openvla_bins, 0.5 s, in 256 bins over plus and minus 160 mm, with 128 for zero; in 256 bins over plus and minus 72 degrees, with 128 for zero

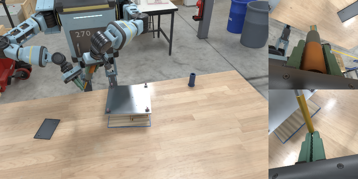R -296 -9 1222, 62 78 10, -57 53 -63, 2. L -220 -97 1079, -37 52 77, -81 23 -54, 34. Base. Camera 927, -4 -78 -62

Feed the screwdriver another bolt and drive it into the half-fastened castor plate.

128 128 128 128 128 128 39 128 128 128 128 128 128 2 128 128 128
